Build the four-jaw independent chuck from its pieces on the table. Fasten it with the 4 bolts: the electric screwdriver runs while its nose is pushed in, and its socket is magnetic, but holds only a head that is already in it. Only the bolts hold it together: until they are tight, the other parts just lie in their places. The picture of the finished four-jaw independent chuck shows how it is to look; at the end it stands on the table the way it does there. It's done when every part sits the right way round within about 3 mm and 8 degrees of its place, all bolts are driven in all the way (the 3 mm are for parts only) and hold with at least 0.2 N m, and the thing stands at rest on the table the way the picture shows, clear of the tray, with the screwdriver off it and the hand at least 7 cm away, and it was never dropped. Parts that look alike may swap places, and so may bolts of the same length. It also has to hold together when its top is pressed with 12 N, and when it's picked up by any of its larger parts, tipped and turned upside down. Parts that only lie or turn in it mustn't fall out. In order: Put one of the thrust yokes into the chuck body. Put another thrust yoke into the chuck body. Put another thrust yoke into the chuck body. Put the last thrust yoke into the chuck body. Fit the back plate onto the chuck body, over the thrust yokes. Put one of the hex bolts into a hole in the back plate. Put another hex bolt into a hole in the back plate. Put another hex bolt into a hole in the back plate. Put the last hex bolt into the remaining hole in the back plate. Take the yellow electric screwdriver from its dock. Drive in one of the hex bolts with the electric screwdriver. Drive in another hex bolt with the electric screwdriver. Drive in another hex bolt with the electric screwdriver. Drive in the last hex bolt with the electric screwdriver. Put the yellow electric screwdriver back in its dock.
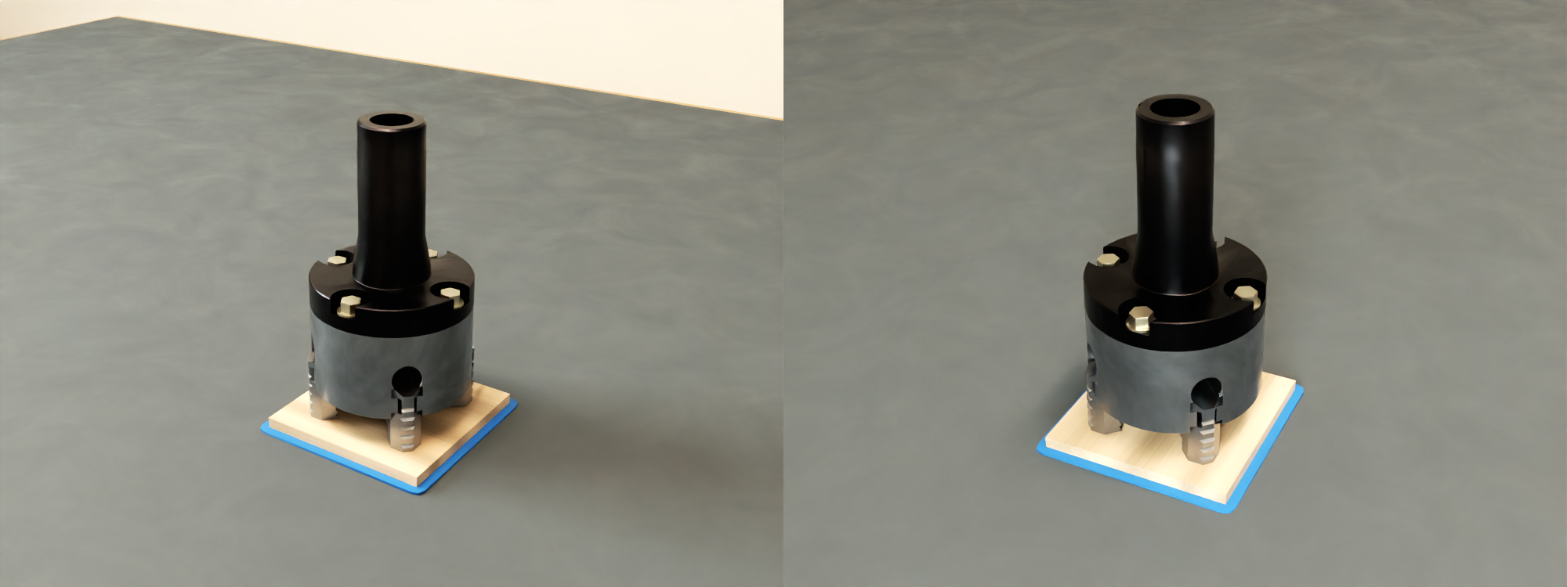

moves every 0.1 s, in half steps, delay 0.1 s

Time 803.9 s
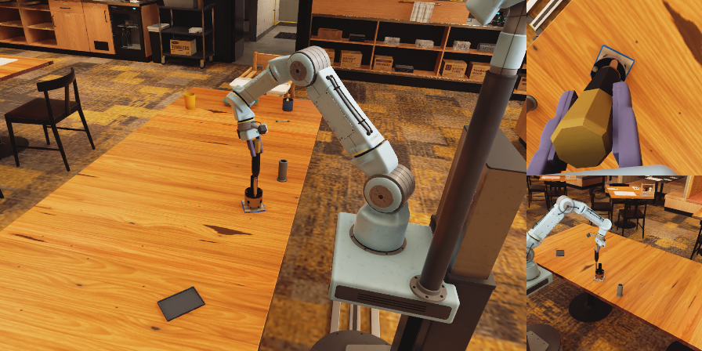C530 R496660563528593475434500425030e532571527

R498488499
hold
hold
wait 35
R500502500
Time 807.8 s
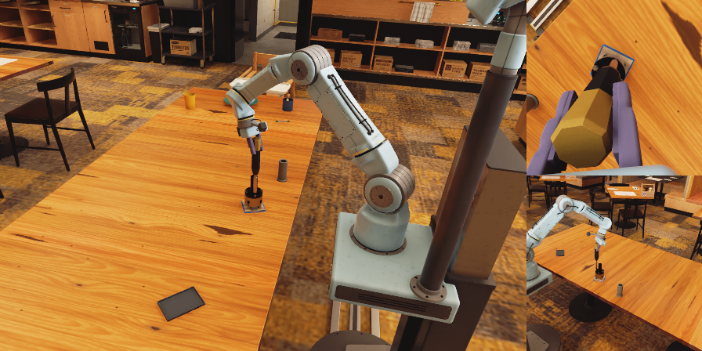C530 R496659563528593475434500425030e532570527

R499506502
R499510504
R499512502
R500512500
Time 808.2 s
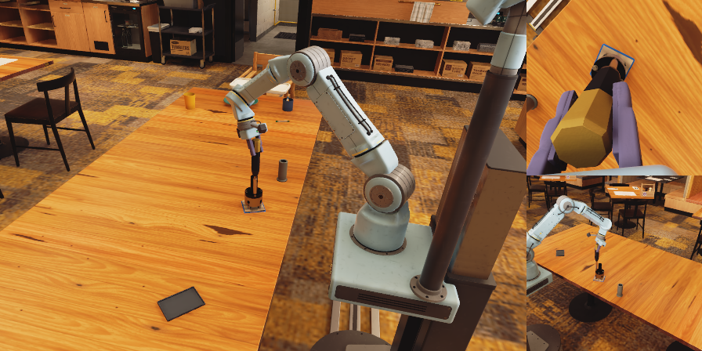C530 R496661564528593475434500425030e532571527

R500510500
R500510500
R500512500
R500512500
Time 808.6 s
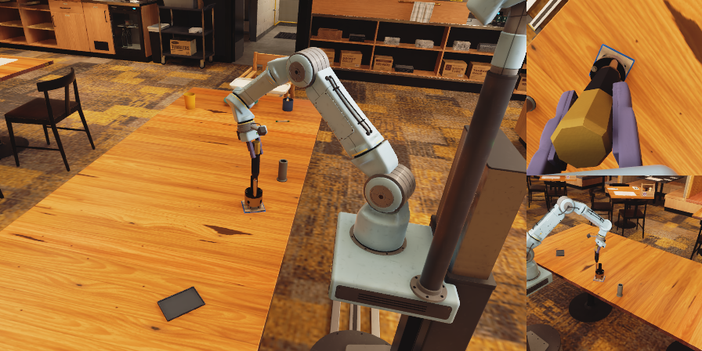C530 R496663564528593475434500425030e531572528

hold
R500508500
R499508502
hold
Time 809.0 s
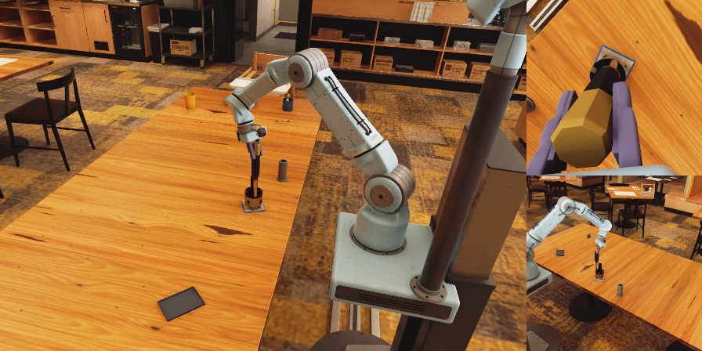C530 R496664563528593475434500425030e530572528

R499508502
hold
R500508500
R500510500
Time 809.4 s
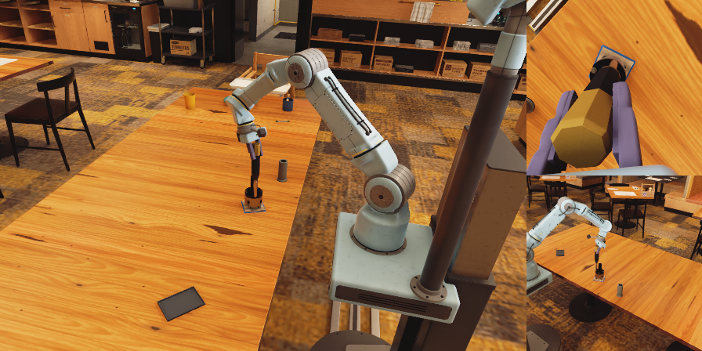C530 R496664564528593475434500425030e530573529

hold
R499508502
R499508502
hold
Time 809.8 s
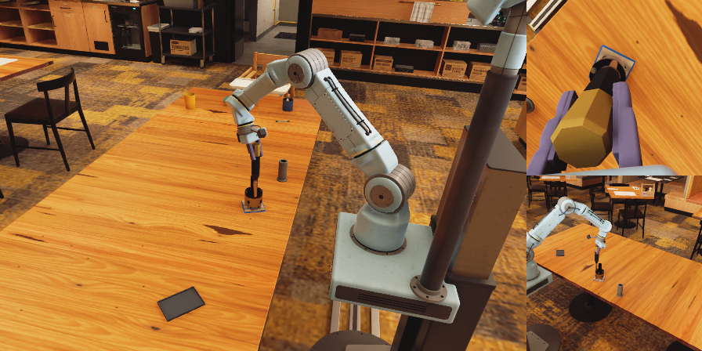C530 R496664564528593475434500425030e530573529

hold
hold
R499508502
hold
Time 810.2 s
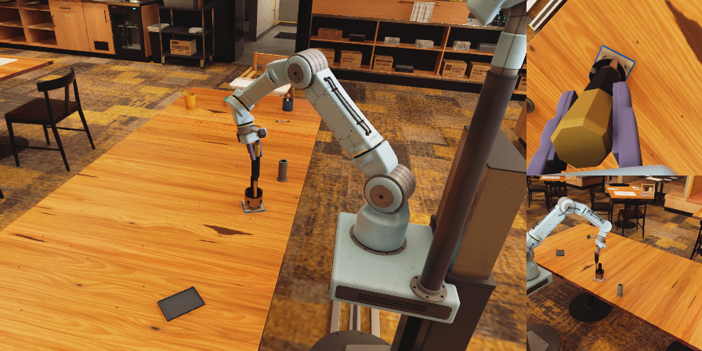C530 R496665563528593475434500425030e530573529

hold
hold
hold
hold
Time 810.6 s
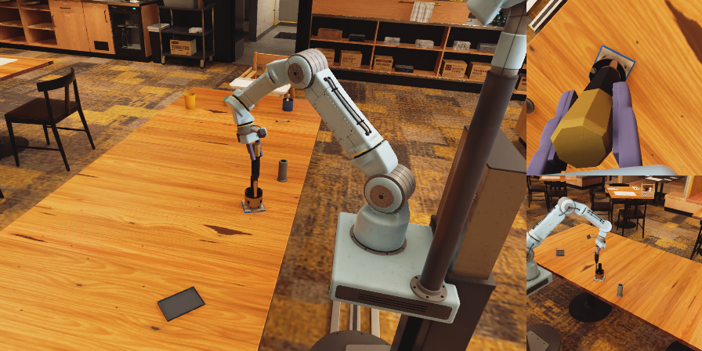C530 R496665564528593475434500425030e530573529

hold
hold
hold
hold
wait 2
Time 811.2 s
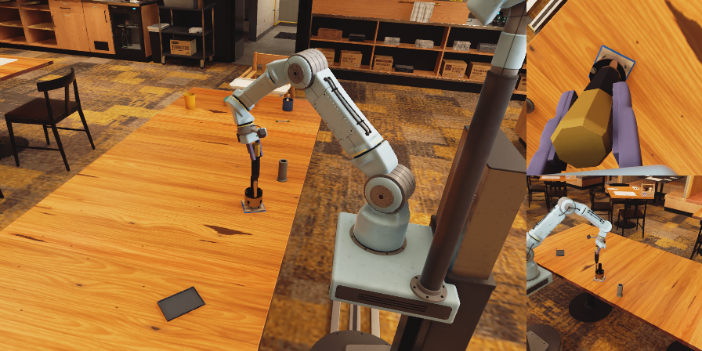C530 R496665564528593475434500425030e530573529

hold
hold
hold
hold
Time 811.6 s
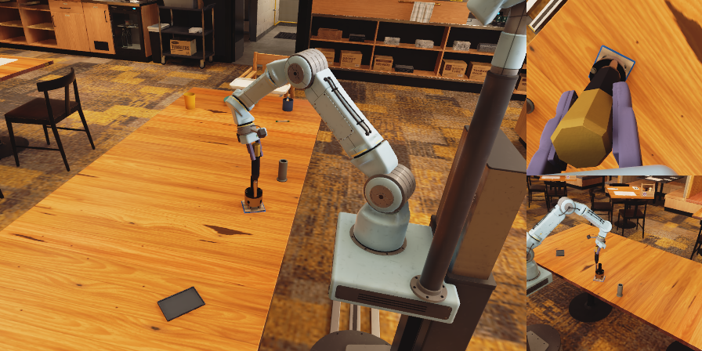C530 R496665564528593475434500425030e530573529

hold
hold
hold
hold
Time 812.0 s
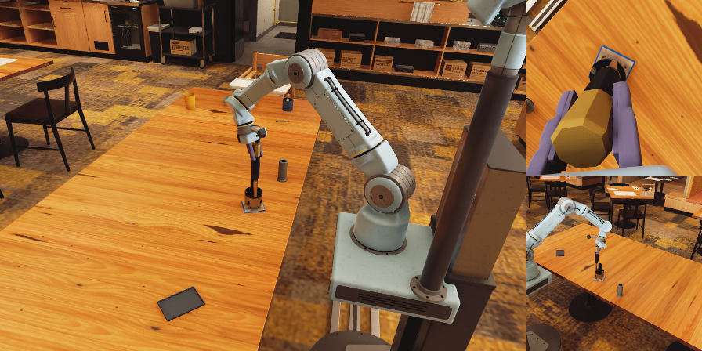C530 R496665564528593475434500425030e530573529

hold
hold
hold
hold
hold
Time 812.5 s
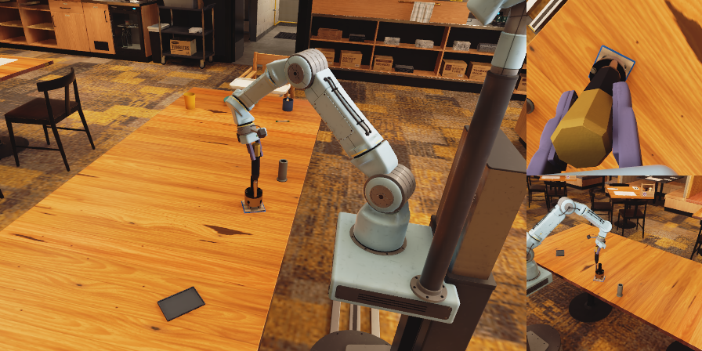C530 R496665564528593475434500425030e530573529

hold
hold
hold
hold
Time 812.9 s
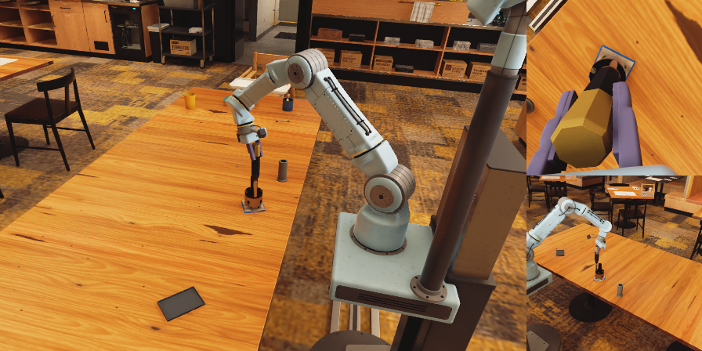C530 R496665564528593475434500425030e530573529

hold
hold
hold
hold
hold
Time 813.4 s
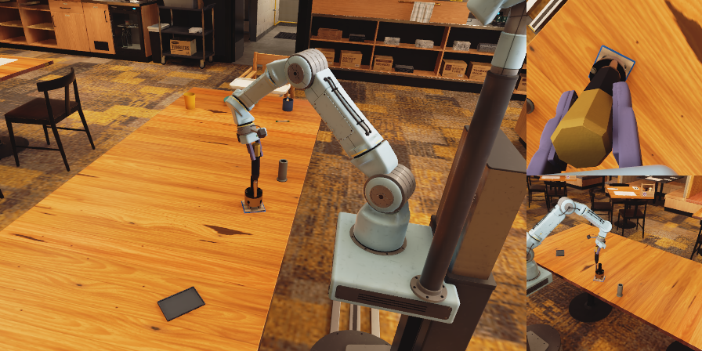C530 R496665564528593475434500425030e530573529

hold
hold
hold
hold
hold
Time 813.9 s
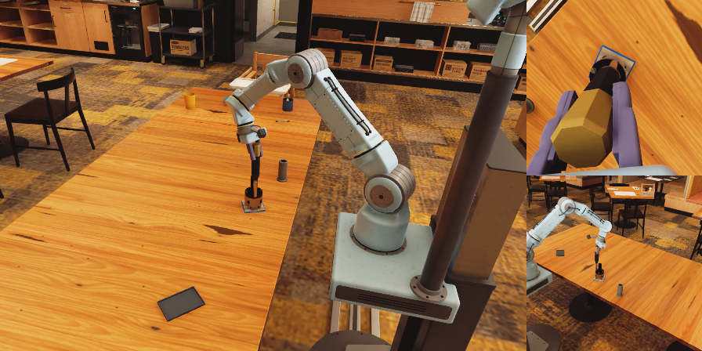C530 R496665564528593475434500425030e530573529

hold
hold
hold
hold
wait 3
